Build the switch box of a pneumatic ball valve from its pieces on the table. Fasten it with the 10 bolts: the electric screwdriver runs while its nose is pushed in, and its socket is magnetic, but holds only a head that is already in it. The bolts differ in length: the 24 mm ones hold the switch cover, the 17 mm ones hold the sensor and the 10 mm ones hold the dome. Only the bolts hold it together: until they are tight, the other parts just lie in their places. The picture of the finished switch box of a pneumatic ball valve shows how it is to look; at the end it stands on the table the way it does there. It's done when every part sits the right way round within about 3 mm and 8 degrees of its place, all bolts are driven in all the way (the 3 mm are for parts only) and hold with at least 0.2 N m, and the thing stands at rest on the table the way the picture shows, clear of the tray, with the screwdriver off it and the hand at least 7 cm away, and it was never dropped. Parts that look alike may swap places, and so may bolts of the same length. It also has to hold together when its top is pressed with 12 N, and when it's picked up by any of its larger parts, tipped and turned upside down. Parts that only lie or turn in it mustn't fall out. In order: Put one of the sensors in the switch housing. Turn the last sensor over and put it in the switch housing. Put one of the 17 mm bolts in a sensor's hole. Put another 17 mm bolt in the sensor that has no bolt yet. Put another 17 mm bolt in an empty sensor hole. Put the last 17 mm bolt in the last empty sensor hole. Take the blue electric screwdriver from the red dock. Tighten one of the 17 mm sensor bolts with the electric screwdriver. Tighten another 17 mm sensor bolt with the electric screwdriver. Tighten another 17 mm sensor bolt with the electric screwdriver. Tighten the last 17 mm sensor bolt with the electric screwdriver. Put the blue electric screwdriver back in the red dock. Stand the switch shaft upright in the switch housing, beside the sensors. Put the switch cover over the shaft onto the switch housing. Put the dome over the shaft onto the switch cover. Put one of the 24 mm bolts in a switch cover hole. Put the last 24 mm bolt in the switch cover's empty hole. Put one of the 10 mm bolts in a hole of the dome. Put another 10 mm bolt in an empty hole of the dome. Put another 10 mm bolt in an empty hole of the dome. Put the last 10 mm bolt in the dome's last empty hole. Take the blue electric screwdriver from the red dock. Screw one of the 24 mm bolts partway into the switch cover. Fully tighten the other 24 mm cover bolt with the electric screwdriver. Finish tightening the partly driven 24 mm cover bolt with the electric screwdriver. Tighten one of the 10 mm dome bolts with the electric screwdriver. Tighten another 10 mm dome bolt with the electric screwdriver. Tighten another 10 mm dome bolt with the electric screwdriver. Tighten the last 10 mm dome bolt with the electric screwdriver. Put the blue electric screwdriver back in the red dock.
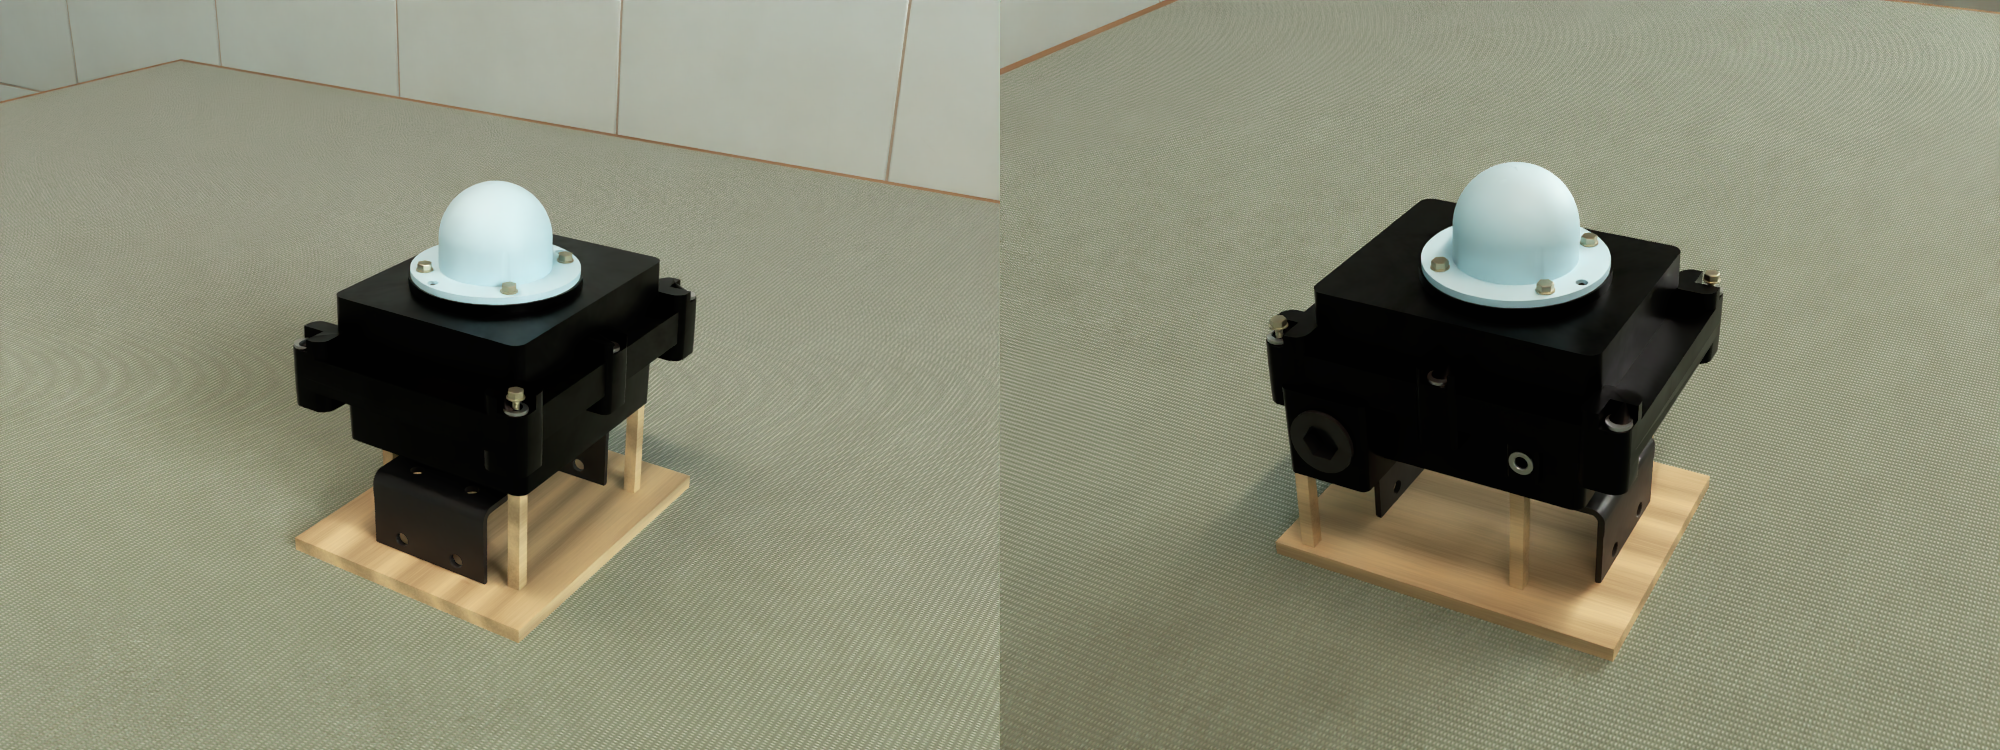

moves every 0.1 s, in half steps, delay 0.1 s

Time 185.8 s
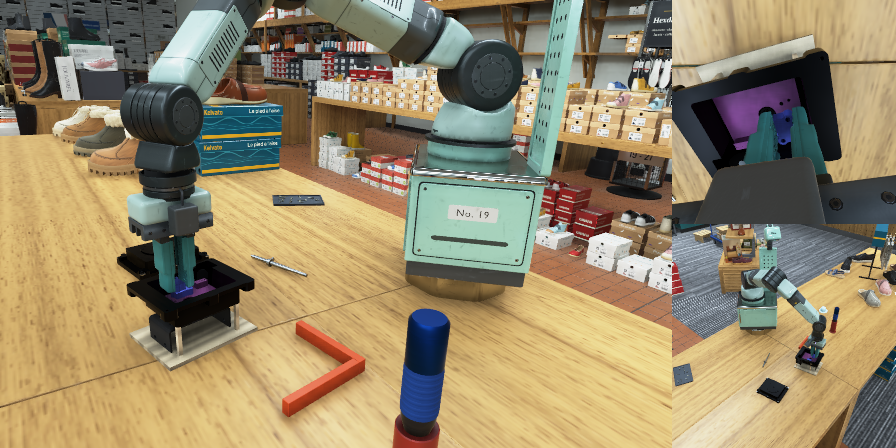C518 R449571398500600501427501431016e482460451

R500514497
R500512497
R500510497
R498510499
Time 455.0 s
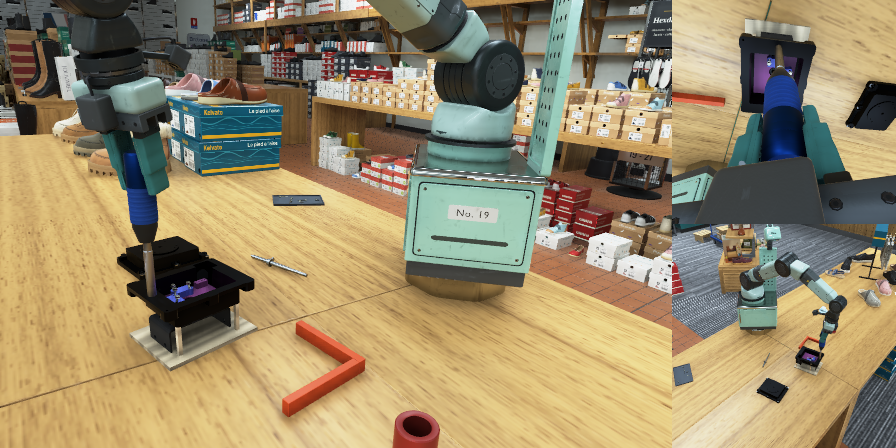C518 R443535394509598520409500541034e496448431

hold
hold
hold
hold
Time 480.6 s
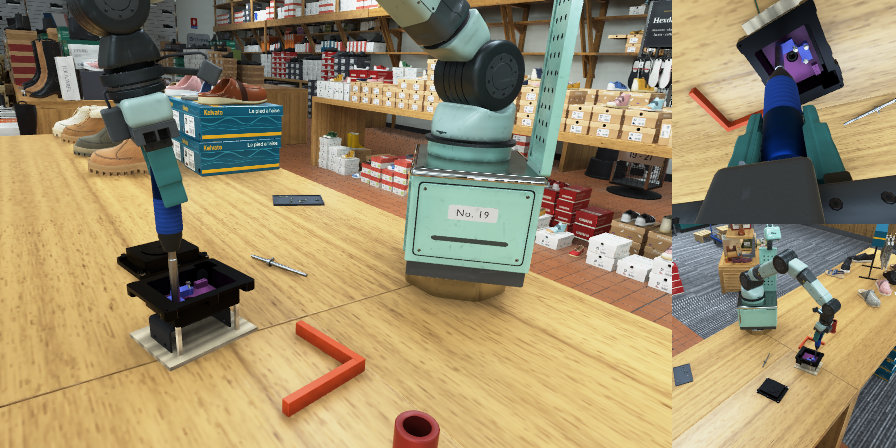C518 R450539396519598511450500587034e498444433

hold
hold
hold
hold
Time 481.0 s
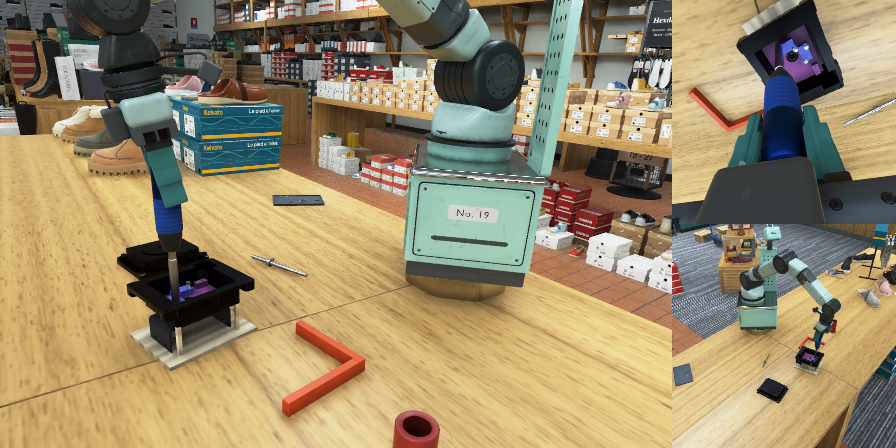C518 R450539396519598511450500587034e498444433

hold
hold
hold
hold
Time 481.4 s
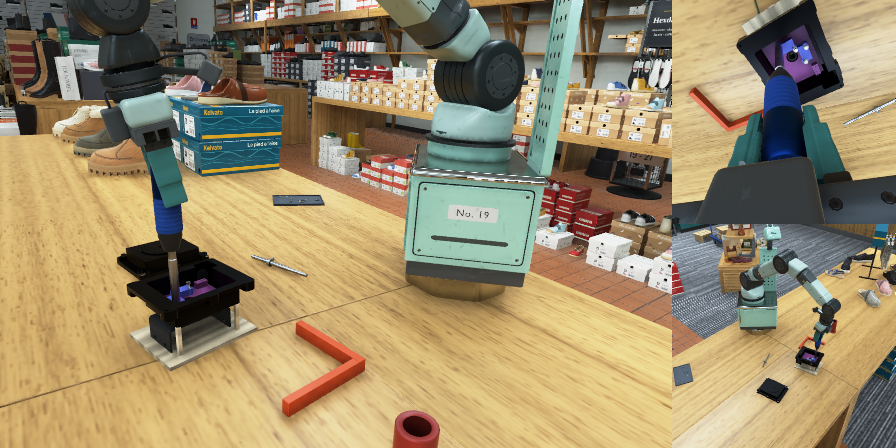C518 R450539396519598511450500587034e498444433

hold
hold
hold
hold
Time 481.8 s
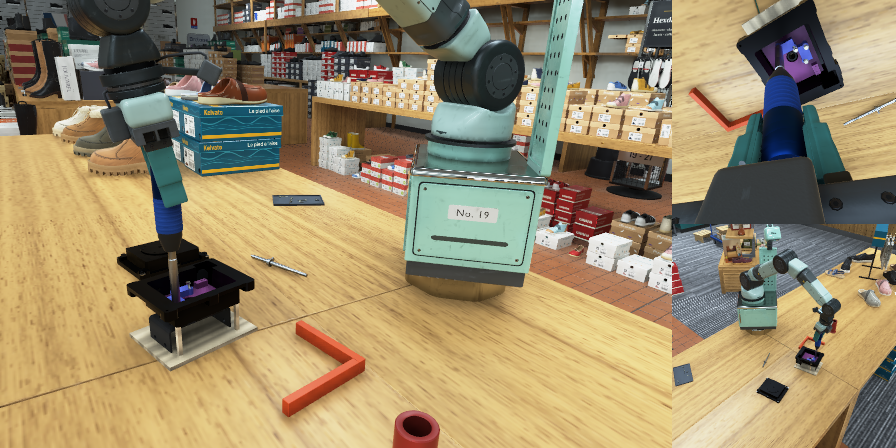C518 R450539396519598511450500587034e498444433

hold
hold
hold
hold
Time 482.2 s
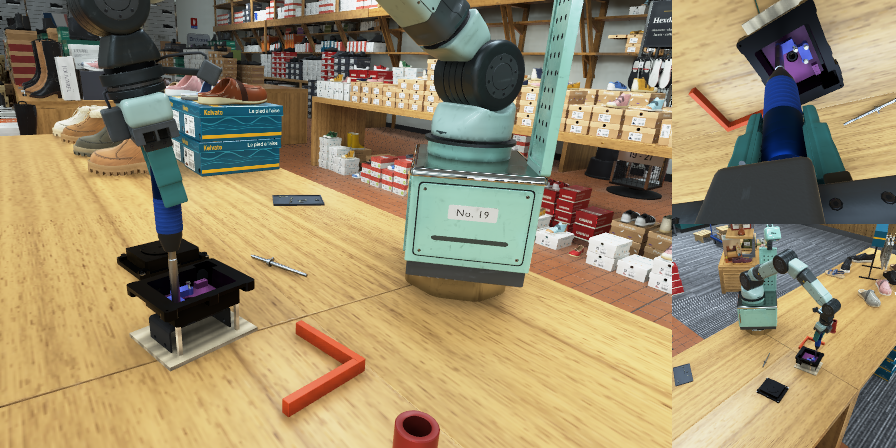C518 R450539396519598511450500587034e498444433

hold
hold
hold
hold
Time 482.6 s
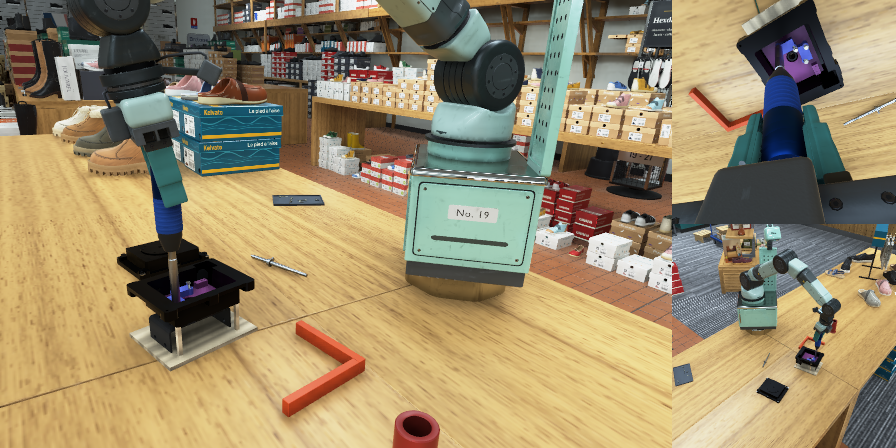C518 R450539396519598511450500587034e498444433

hold
hold
hold
hold
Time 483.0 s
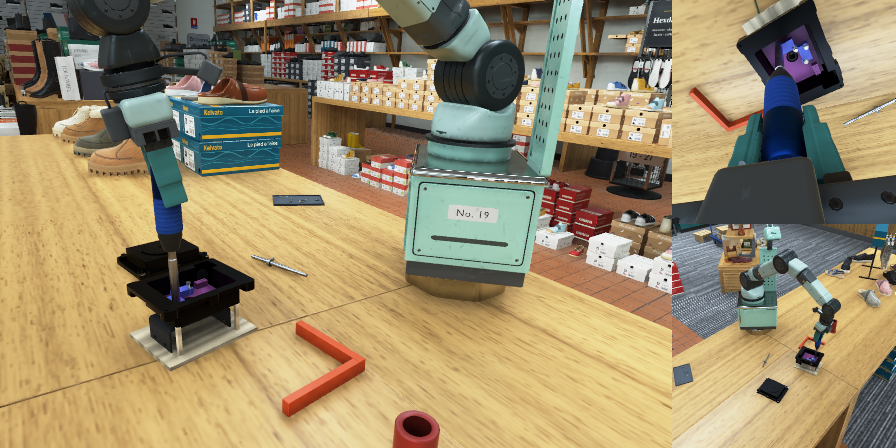C518 R450539396519598511450500587034e498444433

hold
hold
hold
hold
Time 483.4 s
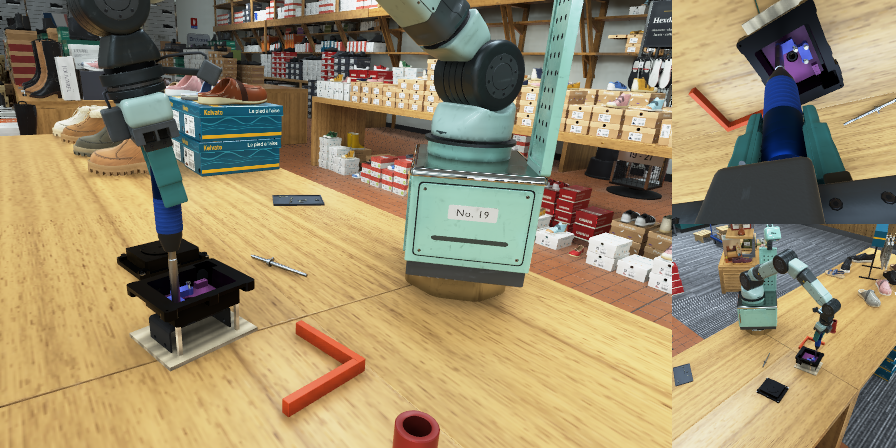C518 R450539396519598511450500587034e498444433

hold
hold
hold
hold
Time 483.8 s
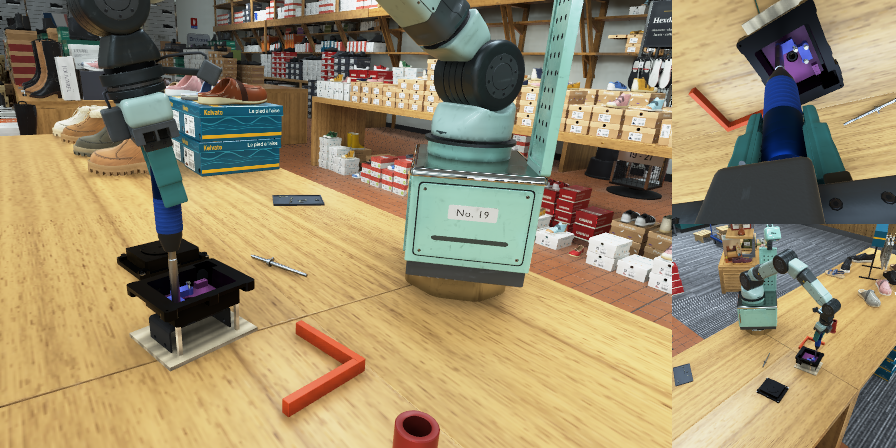C518 R450539396519598511450500587034e498444433

hold
R501500498
R501498498
R500496500
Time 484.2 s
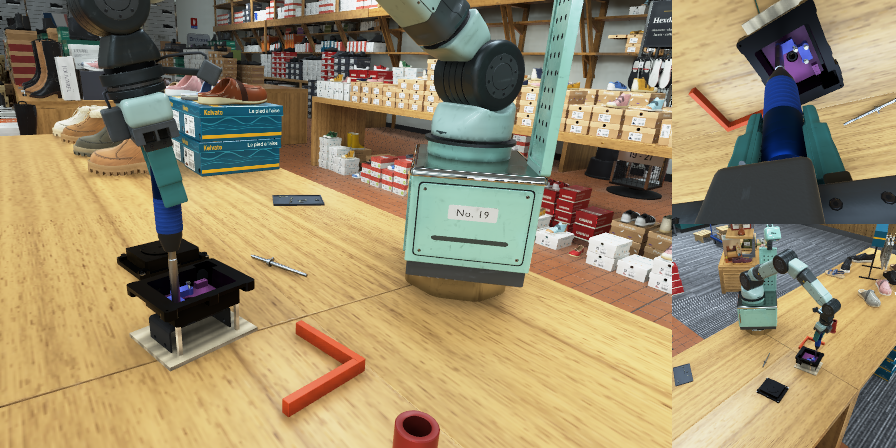C518 R450539396519598511450500587034e498444433

R500494500
R500490500
R500484500
R497482500
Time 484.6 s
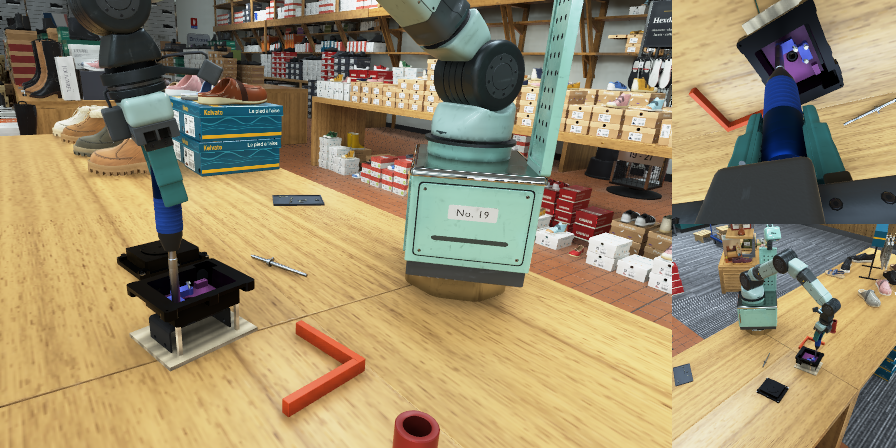C518 R450538396519598511450500587034e498444433

R495486504
R493488510
R488490516
R484492518
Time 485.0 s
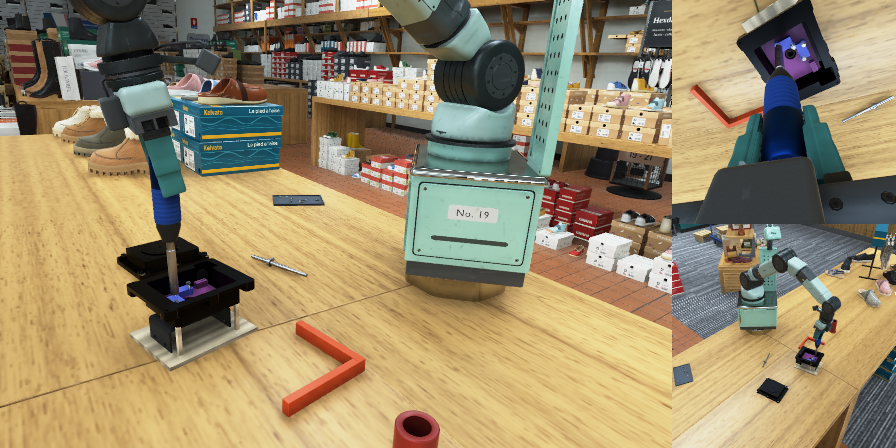C518 R450535397519598511450500587034e498443434

R486496517
R489500512
R493502507
hold
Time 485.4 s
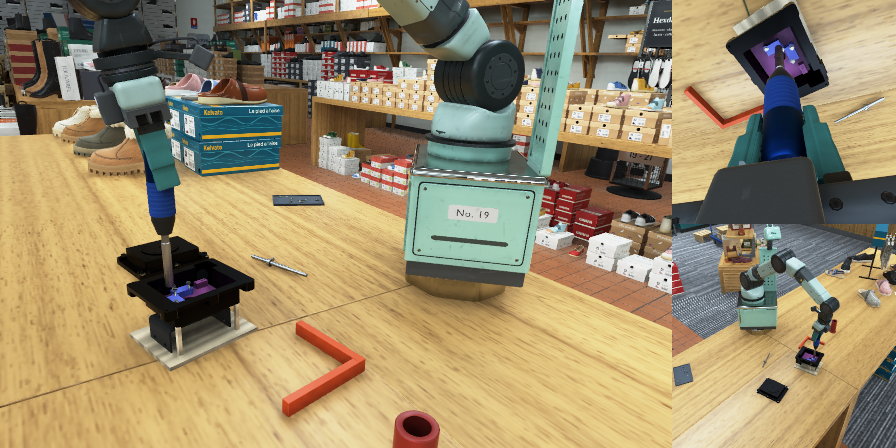C518 R447535400519598511450500587034e497443436

hold
R500498500
hold
hold
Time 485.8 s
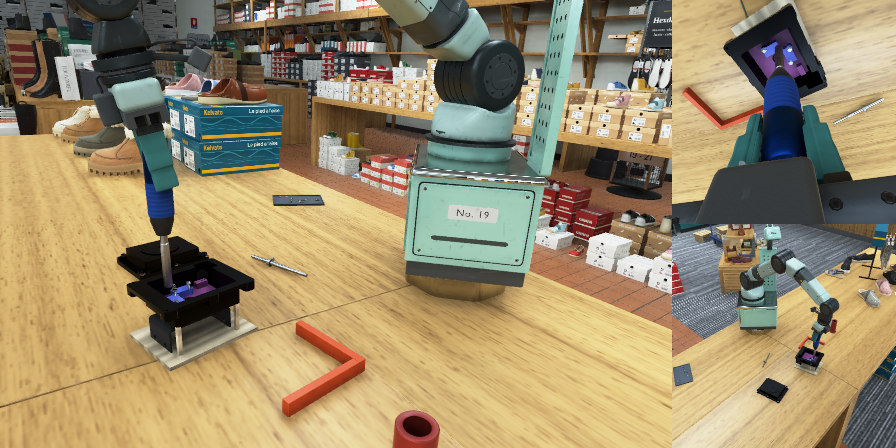C518 R446535401519598511450500587034e497443436

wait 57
R502500501
R503502502
R505502503
R507504505
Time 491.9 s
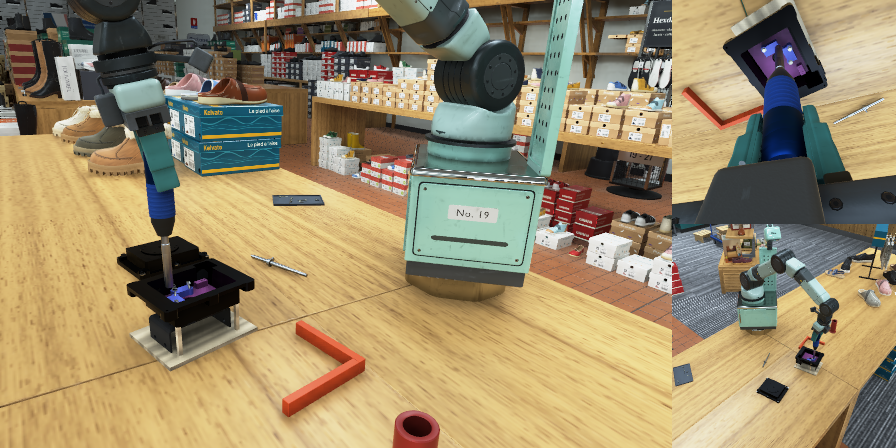C518 R447535401519598511450500587034e497443436

R507504505
R507504505
hold
R500502500
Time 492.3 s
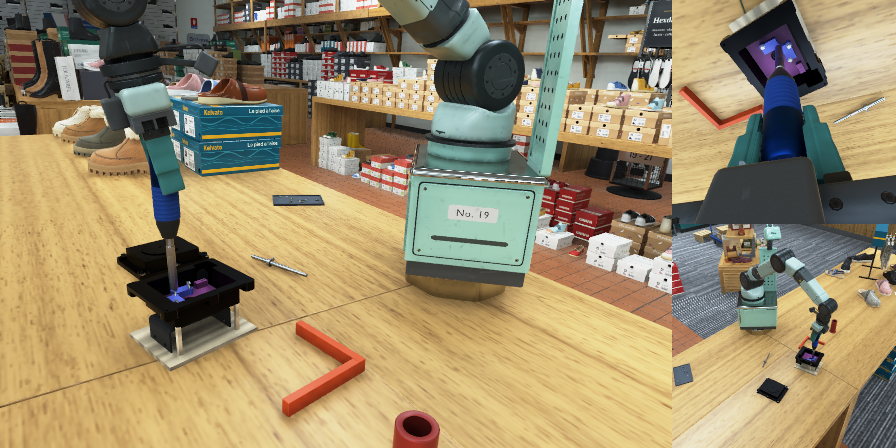C518 R448536402519598511450500587034e498442436

hold
R500500500
hold
R499502502
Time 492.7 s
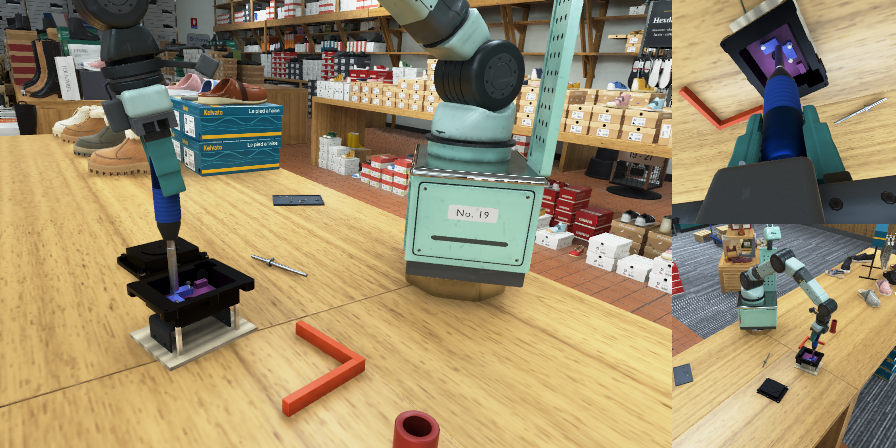C518 R448537402519598510450500587034e497442436

hold
R500502500
hold
hold
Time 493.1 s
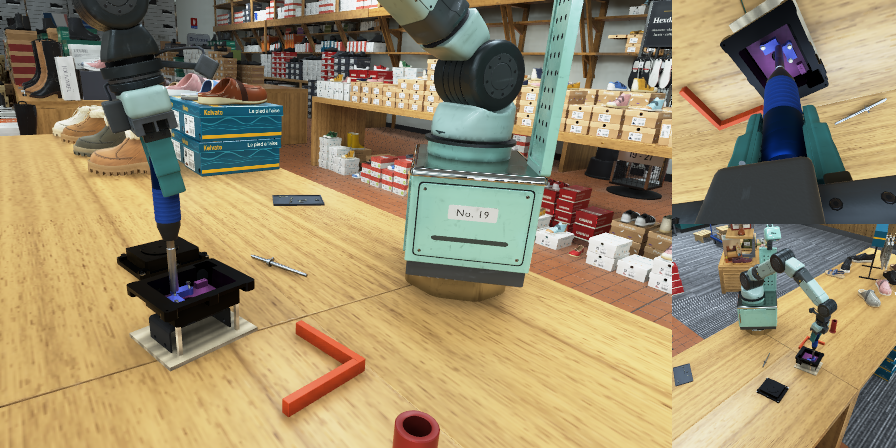C518 R448537402519598510450501587034e497443436

hold
hold
R500500503
hold
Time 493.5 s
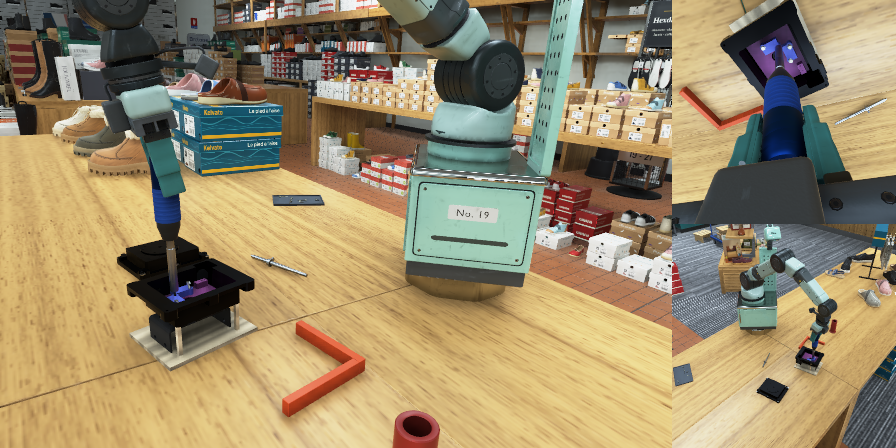C518 R448537402519598510450500587034e497443436

hold
hold
R500500500
hold
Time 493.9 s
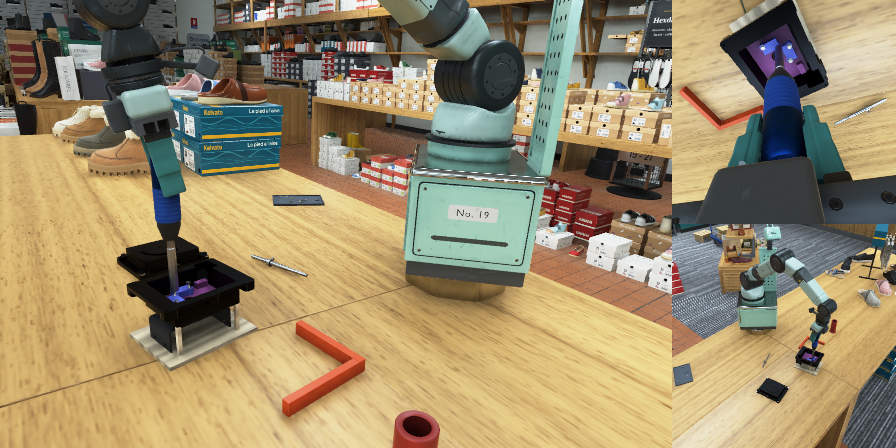C518 R448537402519598510450501587034e497442437

hold
R500500500
hold
R503502500
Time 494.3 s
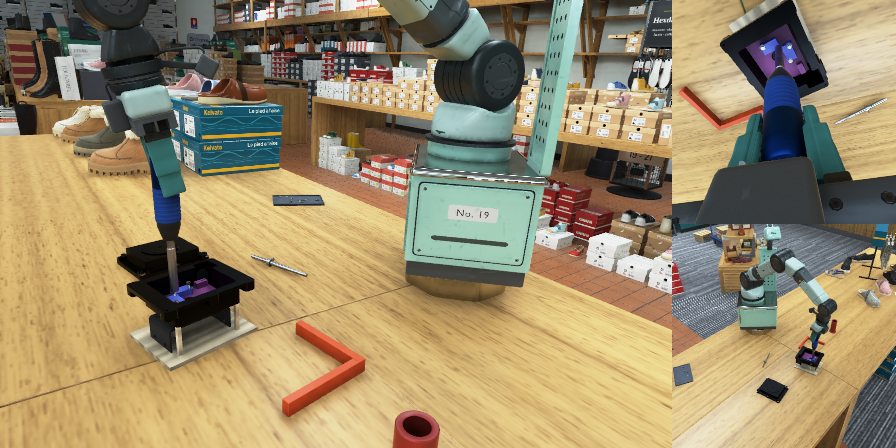C518 R448537402519598510450500587034e497442436

R502500501
hold
R500500503
R499502502
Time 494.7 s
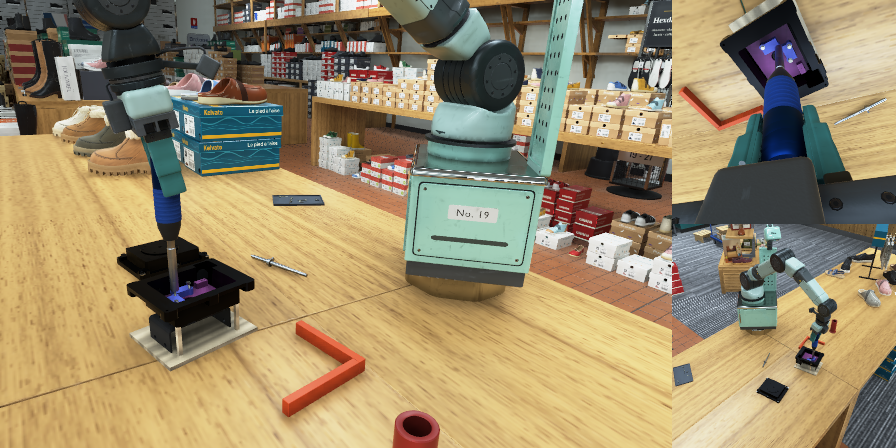C518 R448537402519598510450500587034e498442436

hold
R499500502
R500500500
hold
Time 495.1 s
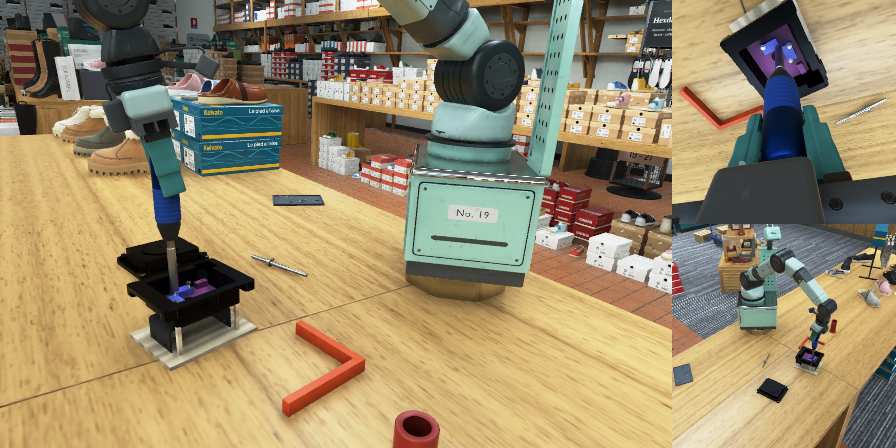C518 R448537402519598510450501587034e497442437

hold
hold
R500500500
R500500500502498501500
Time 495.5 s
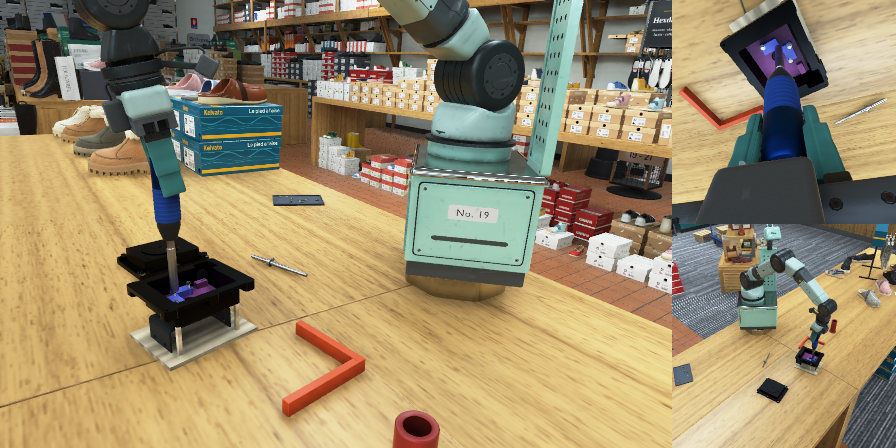C518 R448537402519598510450500587034e497442436

R498500499502492501500
R498500499500486500500
R498502499500482500500
R498500499500482500500
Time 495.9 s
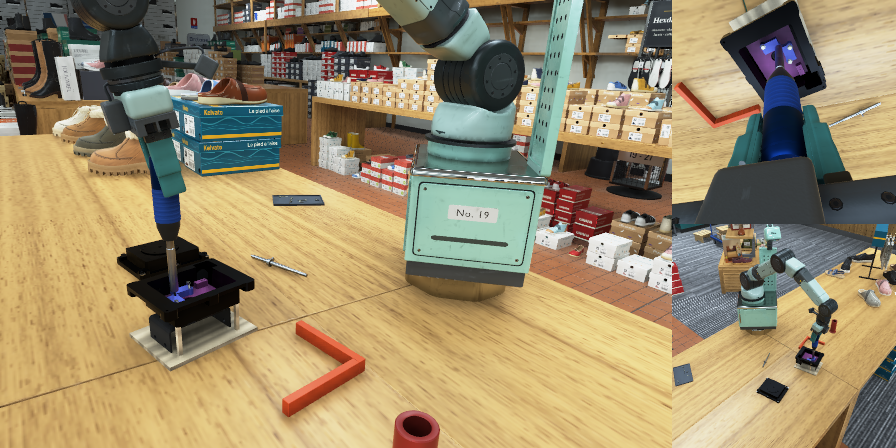C518 R448537402518598512444500583034e497443436

R500500500500480500500
R500500500500478500500
R500500500500478500500
R500502500500480500500
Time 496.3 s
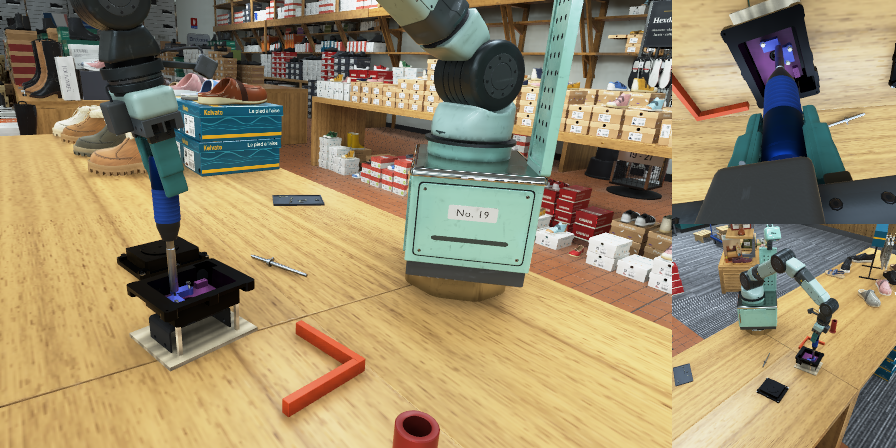C518 R448537402516598515432500573034e497443436

R500502503500480500500
R500500503500480500500
R499500502500480500500
R499500502500480500500
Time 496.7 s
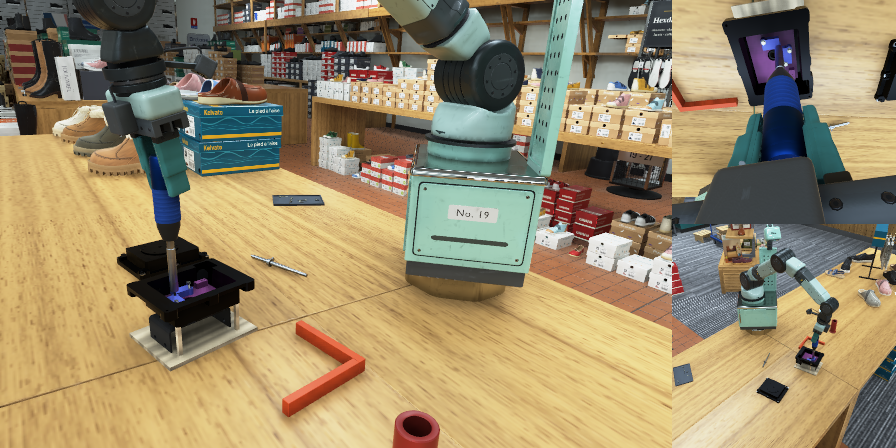C518 R448537402514598517422500563034e498442436

R499502502500476500500
R497502500500472500500
R497500500500474500500
R499500502500480500500
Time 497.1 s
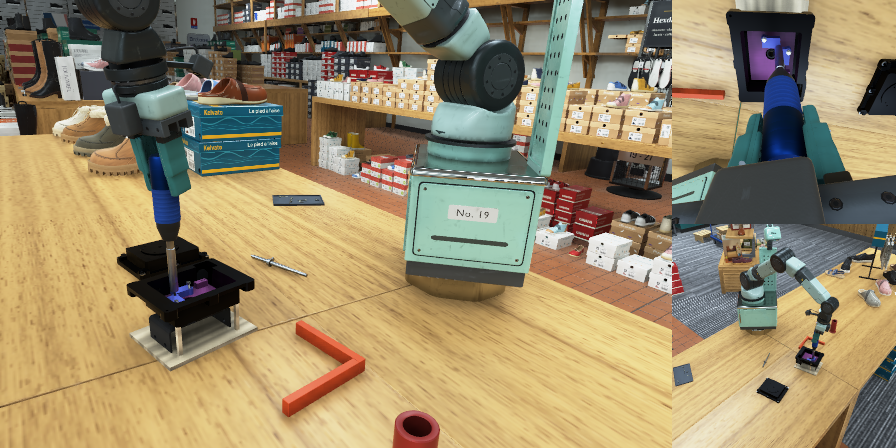C518 R447537402511598519413500549034e498442436

R500500500500488500500
R500500500
R500502500
hold
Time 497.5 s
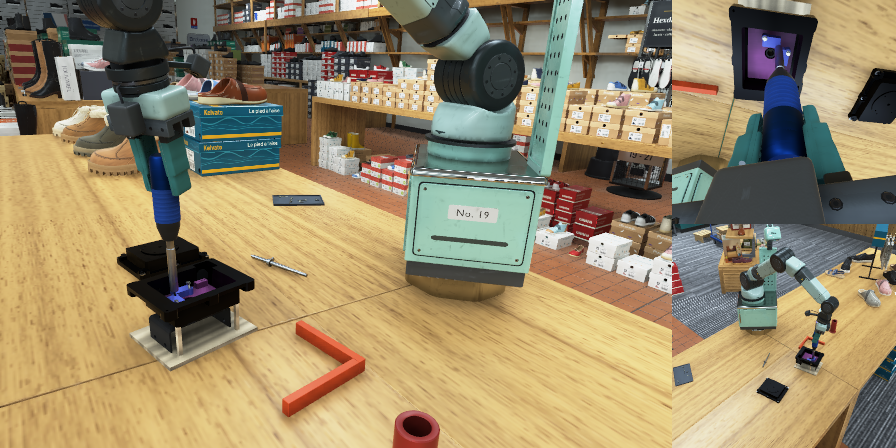C518 R447537402509598520409500541034e498442436

hold
hold
hold
hold
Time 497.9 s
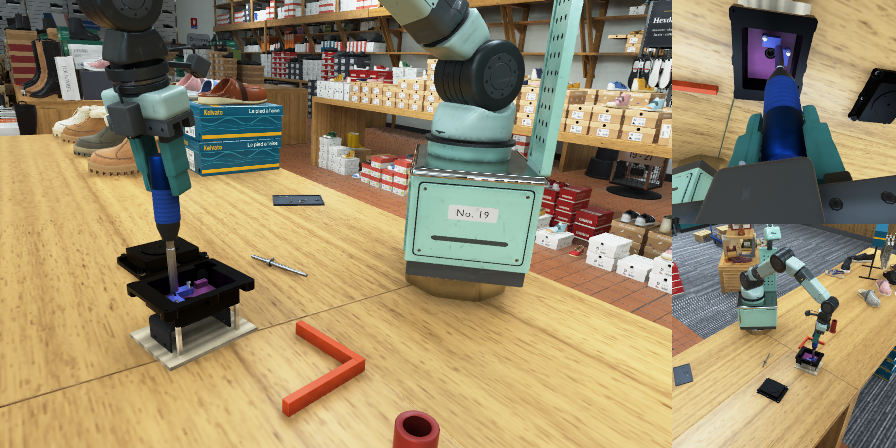C518 R447537402509598520409501541034e498442436

hold
hold
hold
hold
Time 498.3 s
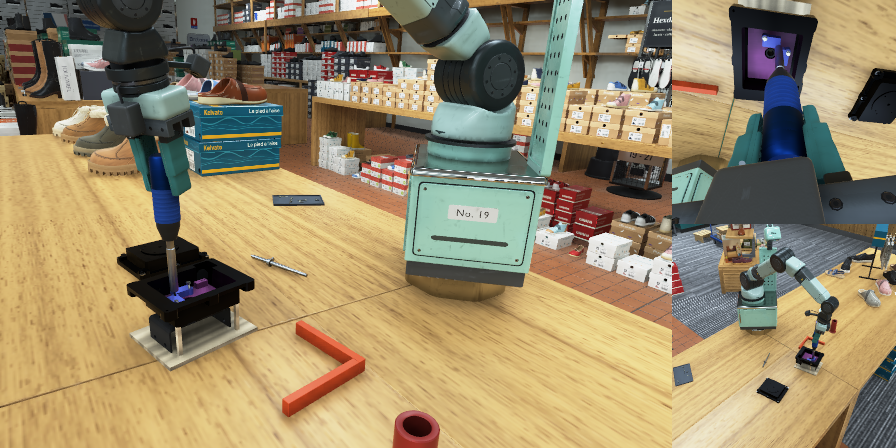C518 R447537402509598520409501541034e498442436

hold
hold
hold
hold
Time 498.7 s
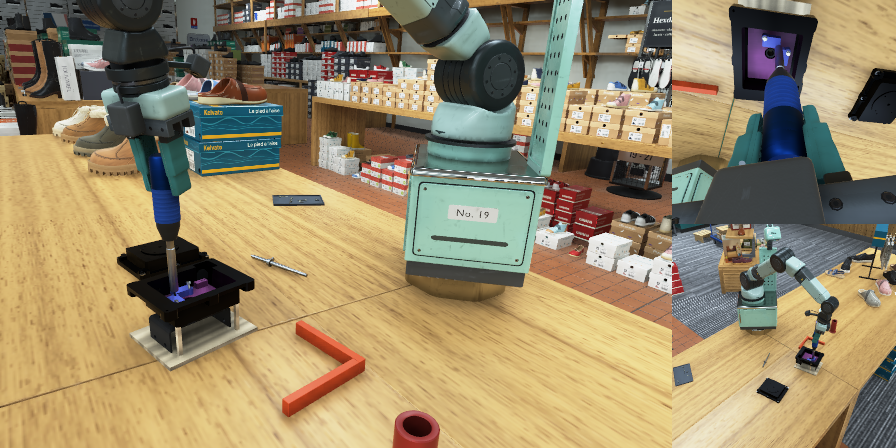C518 R447537402509598520409501541034e498442436

hold
hold
hold
hold
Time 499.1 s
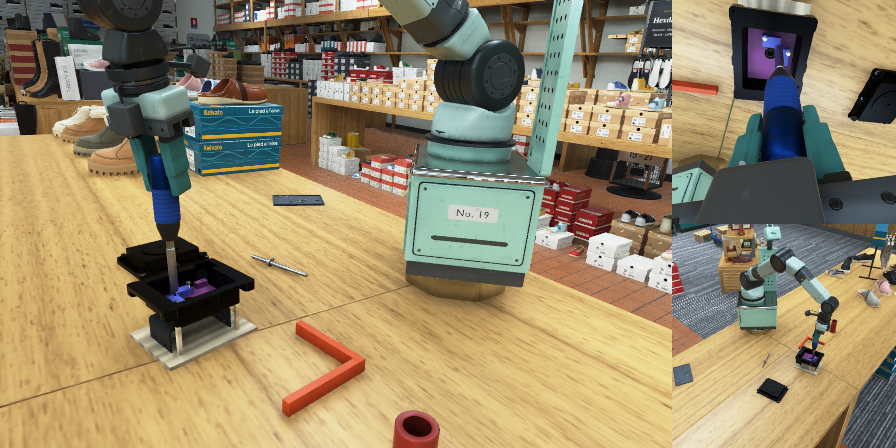C518 R447537402509598520409501541034e498442436

hold
hold
hold
hold
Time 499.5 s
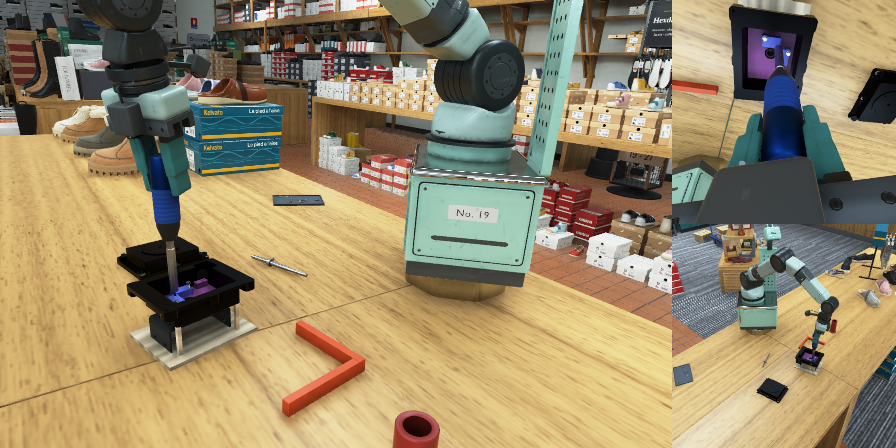C518 R447537402509598520409501541034e498442436

hold
hold
hold
hold
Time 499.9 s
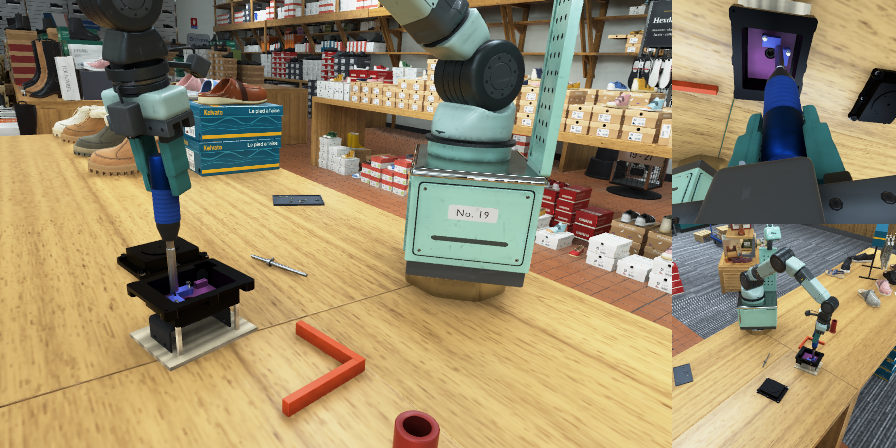C518 R447537402509598520409501541034e498442436

hold
hold
hold
hold
